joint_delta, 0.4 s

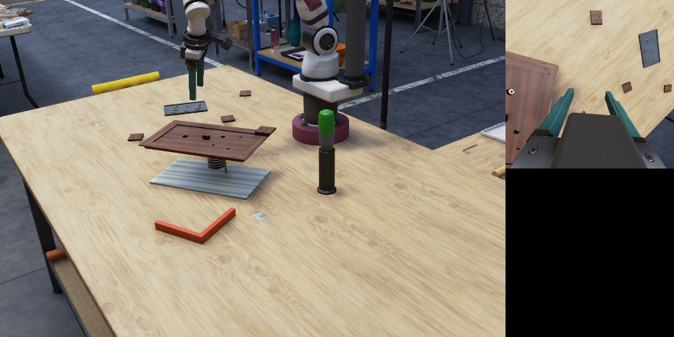R joints 11 15 114 -38 60 31, 330 -138 185, -3 -29 -96, -70 -68 23, 61. Camera 958 1205 667, -45 -77 -45, -84 53 -6

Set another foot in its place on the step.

R631657325583507280501
